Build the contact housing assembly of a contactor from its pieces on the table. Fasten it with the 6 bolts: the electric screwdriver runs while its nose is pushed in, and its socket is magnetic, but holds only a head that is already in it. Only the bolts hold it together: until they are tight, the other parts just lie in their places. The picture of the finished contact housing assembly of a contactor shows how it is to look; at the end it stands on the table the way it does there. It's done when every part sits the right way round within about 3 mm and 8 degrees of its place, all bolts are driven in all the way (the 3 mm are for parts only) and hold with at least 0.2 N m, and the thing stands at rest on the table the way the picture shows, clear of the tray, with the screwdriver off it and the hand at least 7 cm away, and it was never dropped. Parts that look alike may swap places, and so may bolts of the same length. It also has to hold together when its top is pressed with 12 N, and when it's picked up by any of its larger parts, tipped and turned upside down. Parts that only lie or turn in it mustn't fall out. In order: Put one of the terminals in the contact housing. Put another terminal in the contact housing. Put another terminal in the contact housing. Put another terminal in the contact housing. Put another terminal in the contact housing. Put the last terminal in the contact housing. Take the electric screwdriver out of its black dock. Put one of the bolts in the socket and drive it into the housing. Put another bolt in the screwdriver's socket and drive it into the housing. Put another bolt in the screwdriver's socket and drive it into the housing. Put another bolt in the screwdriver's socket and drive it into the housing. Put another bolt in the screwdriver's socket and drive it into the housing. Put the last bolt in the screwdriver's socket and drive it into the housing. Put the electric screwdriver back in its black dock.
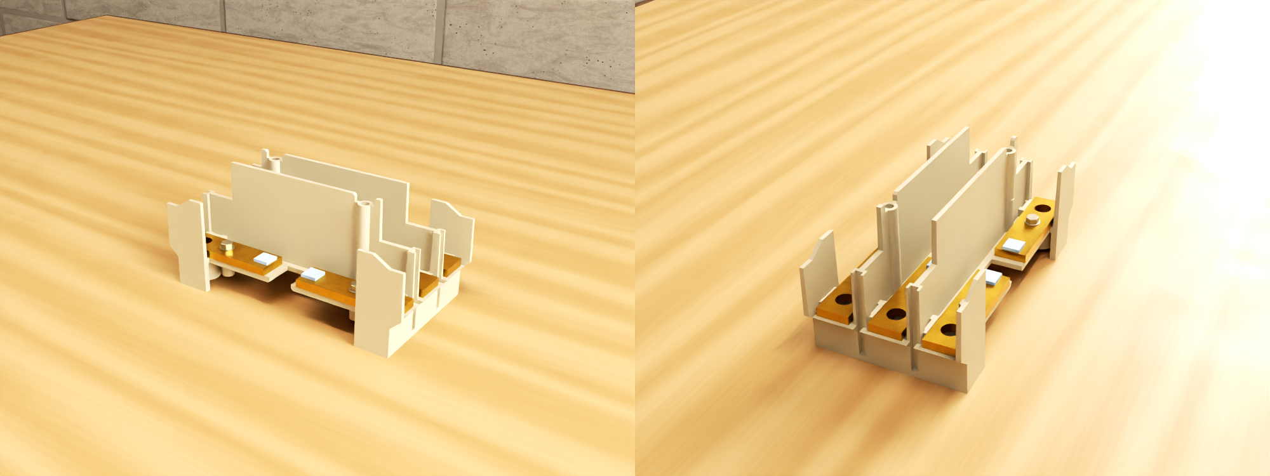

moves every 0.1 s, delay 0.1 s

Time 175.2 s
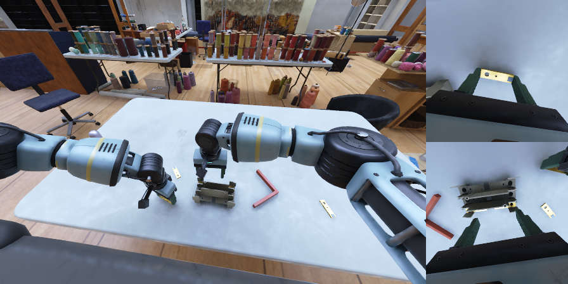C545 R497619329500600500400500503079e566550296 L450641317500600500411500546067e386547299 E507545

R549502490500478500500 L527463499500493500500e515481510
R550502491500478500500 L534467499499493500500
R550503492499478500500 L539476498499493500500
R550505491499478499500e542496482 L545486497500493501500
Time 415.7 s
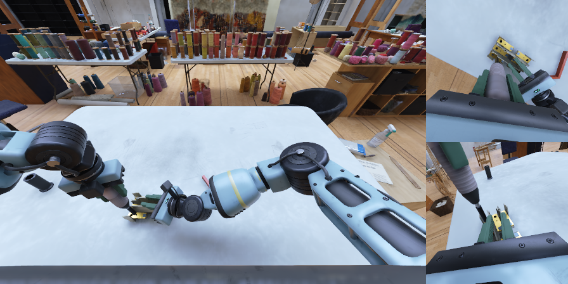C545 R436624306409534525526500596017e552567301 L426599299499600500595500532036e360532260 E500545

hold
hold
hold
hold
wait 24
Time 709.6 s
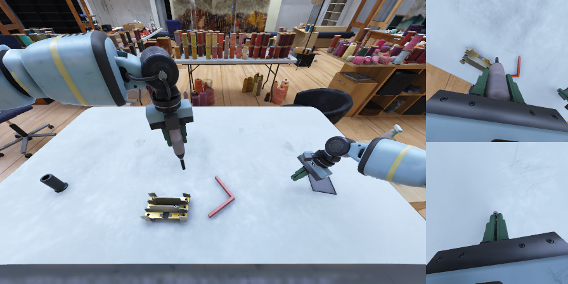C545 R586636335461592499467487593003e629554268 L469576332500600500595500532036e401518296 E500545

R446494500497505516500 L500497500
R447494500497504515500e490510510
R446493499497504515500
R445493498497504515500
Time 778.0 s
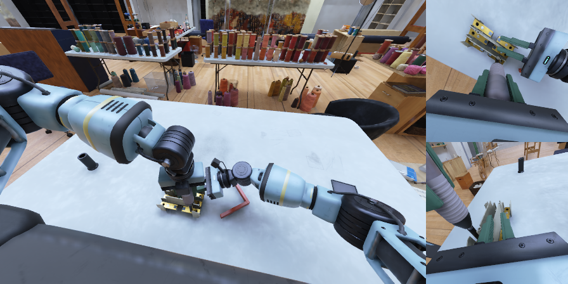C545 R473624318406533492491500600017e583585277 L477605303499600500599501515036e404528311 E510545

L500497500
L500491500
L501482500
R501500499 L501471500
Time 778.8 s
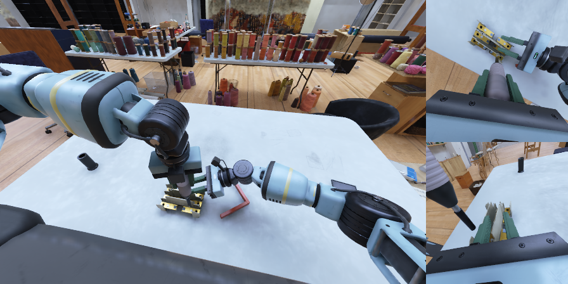C545 R474622317407535492492500600035e585583278 L476589303500600500599500515036e401521308 E510545

R535489500501500489538 L469487511500495500500
R547494499501500485500 L461494515500494500500
R551498496501500484500 L457500519500493500500
R553499496501499483500e530457497 L456501521500493500500e464510475
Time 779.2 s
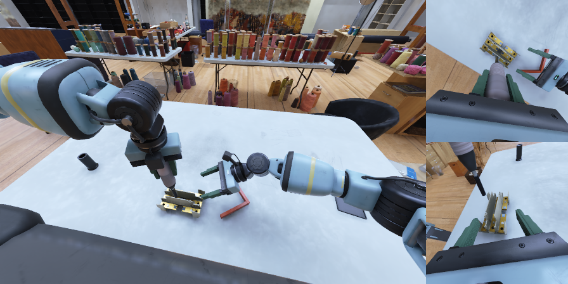C545 R490618317414551493492500600080e596570279 L462584309500600500597500522036e388520301 E510545

R555498498501499482500 L454501520500493501500
R556497500501500482500 L453500520500493501500
R557497501502500482500 L452499520500492501500
R557497500501499482500e518466488 L452499520500492500500e476509473
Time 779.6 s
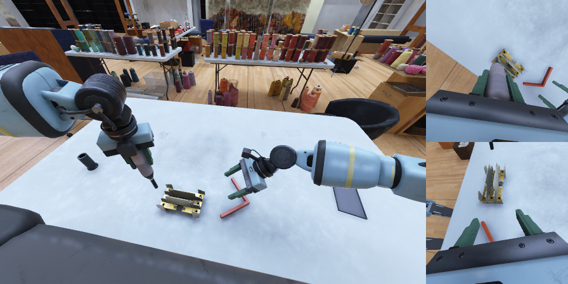C545 R514617316430571495492500600080e608552276 L442585318500600500594500533036e373525289 E510545

R559497499501499482500 L453500521500493500500
R559497497501500482500 L452500521500493500500
R558498495501500482500e515474484 L451500520500493501500
R557495496501499481500 L451498520500493501500
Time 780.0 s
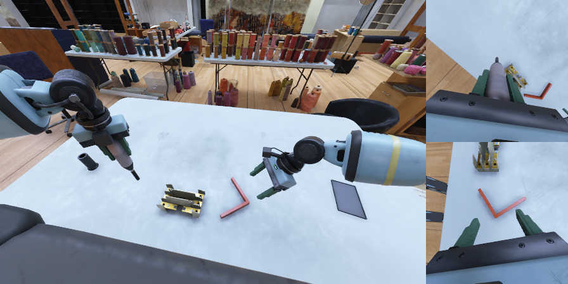C545 R539616315451587496492500600080e617540270 L421585327500600500590500543036e363531278 E510545

R557494497501499481500 L451497519500493500500
R557494498501500482500 L452498519500493500500
R558494497501500482500 L452500519501493501500
R556494496501500482500 L453500520501493501500
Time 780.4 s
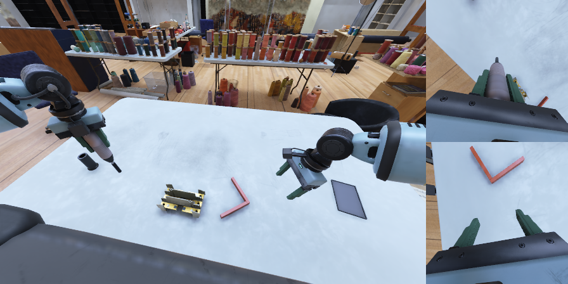C545 R563613314476597498492500600080e623531262 L400585335500600499585500552036e359534271 E510545

R552496497501499483500 L455499520500493500500
R540498498501499487500 L455498521500492500500e502496503
R526499500500500491500e504500494 L454498521500493501500
R514499501500500495500 L453499522501493501500e505496509
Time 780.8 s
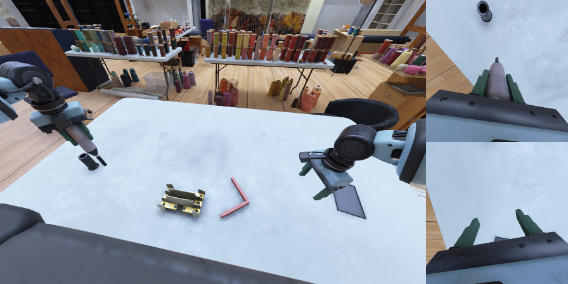C545 R583612313497600500491500600080e627528256 L379586345501600500579500562036e358536270 E510545

R506503499 L454503521500493501500
R501498501501500499500 L455498521501493500500
L455499519500493500500
L459498518501493501500
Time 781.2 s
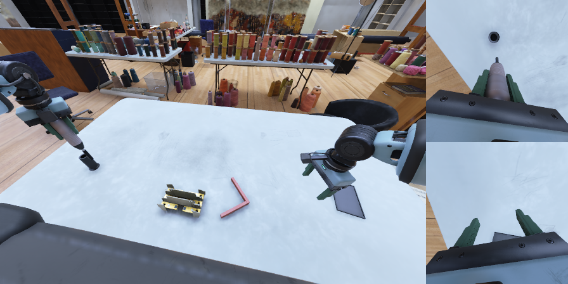C545 R585613314500600500491500600080e627528256 L359587353501600499572500570036e361535275 E510545

L466501516501495501500
L477503512500497501500
L488503508500498501500
L496501505
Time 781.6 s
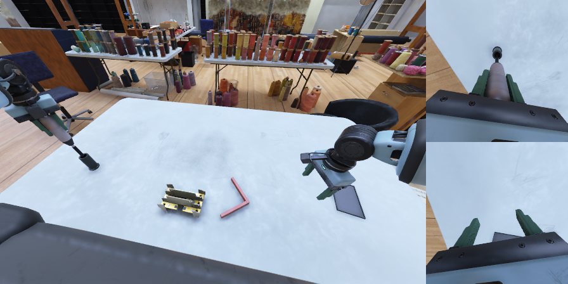C545 R585613314500600500491500600080e627528256 L346588359500600499567500575036e367535284 E510545

hold
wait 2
R501500500
hold
hold
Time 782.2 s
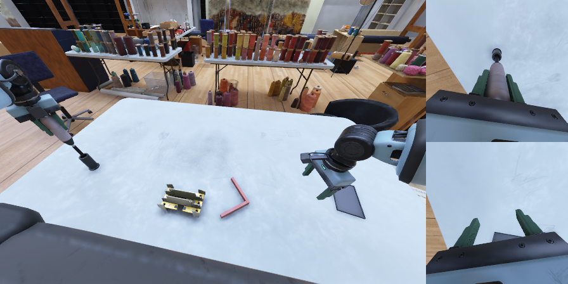C545 R585613314500600500491500600080e627528256 L345589360500600500566500575036e368535286 E510545

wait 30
L500499500
L500501500
L500504500
L499510500
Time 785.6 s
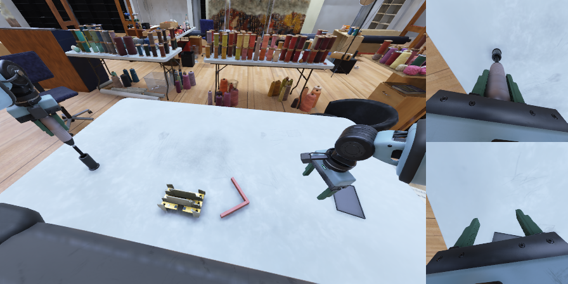C545 R585613314500600500491500600080e627528256 L345589360500600500566500575036e368535286 E510545

L498517500
L498524500
L499528500
L500528500
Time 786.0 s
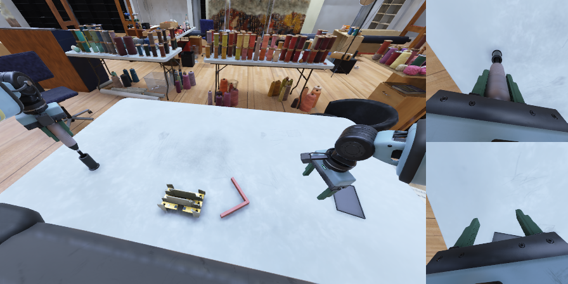C545 R585613314500600500491500600080e627528256 L344598360500600500566500575036e369538287 E510545

L500523500
L500514499
L501507499
hold
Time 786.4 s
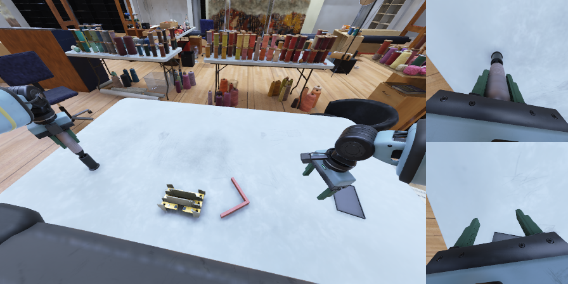C545 R585613314500600500491500600080e627528256 L344608360500600500566500575036e369542287 E510545

hold
R500500500 L500498500
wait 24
L500500500
L501501500
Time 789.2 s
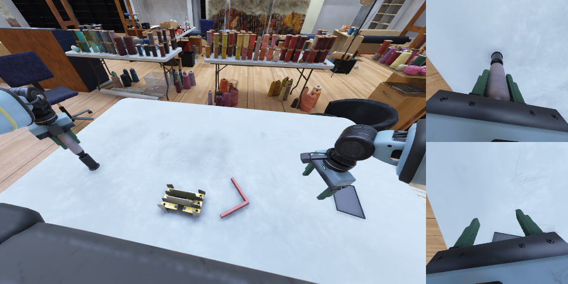C545 R585613314500600500491500600080e627528256 L344608360500600500566500575036e369543287 E510545

L501503500
L500505500
L500505500
L501504500
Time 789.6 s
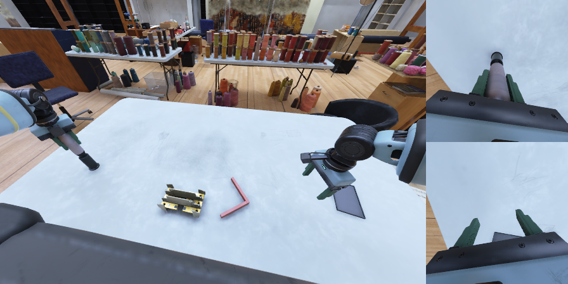C545 R585613314500600500491500600080e627528256 L345610360500600500566500575036e369543288 E510545

L501502500
hold
hold
hold
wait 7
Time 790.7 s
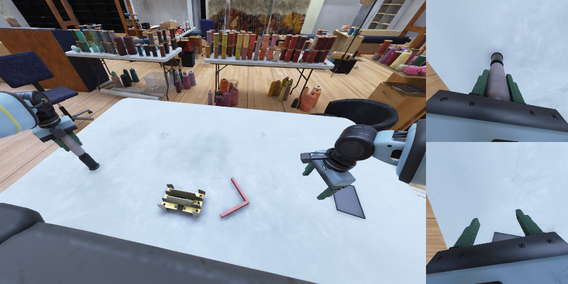C545 R585613314500600500491500600080e627528256 L345612360499600500566501575036e370544288 E510545

hold
hold
L501500500500500500524
hold
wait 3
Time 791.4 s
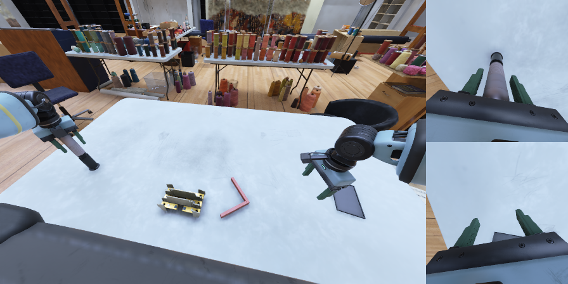C545 R585613314500600500491500600080e627528256 L345611360499600500566501575058e369544288 E510545

L499497500
L500492500
L500483500
L500476499
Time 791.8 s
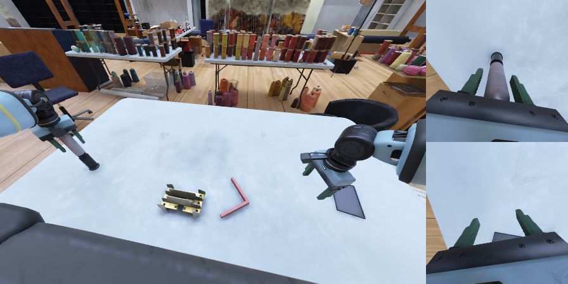C545 R585613314500600500491500600080e627528256 L345610360499600500566501575060e369543288 E510545

L500469499
L499465499
L499465500
L499469500
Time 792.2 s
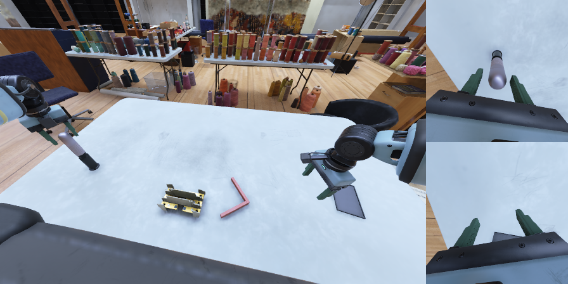C545 R585613314500600500491500600080e627528256 L345597360499600500566500575060e368539286 E510545

L500477501
L500486501
L500493501
hold
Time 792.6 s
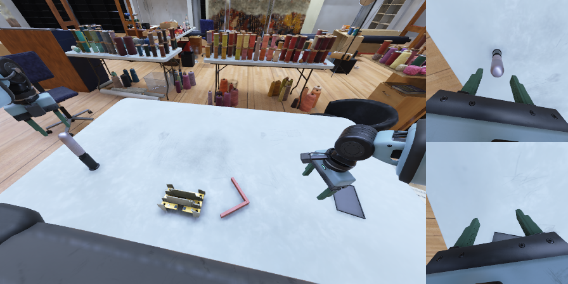C545 R585613314500600500491500600080e627528256 L344587360500600500566501575060e369535287 E510545

hold
hold
hold
hold
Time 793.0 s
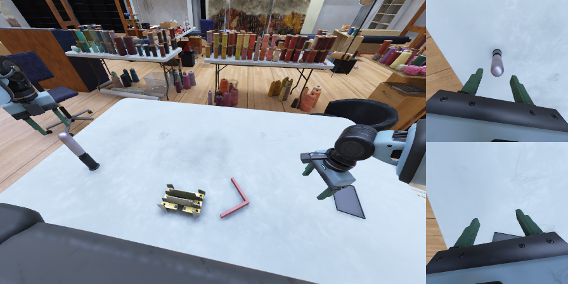C545 R585613314500600500491500600080e627528256 L344586360499600500566501575060e369535287 E510545

hold
hold
hold
hold
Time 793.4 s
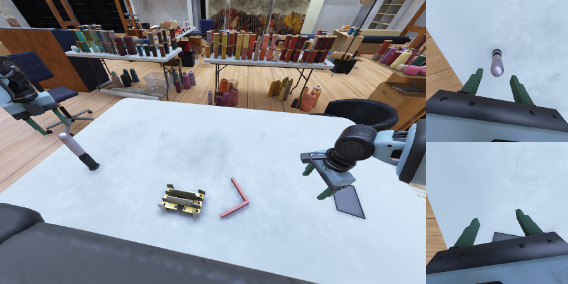C545 R585613314500600500491500600080e627528256 L344586360499600500566501575060e369535287 E510545

done
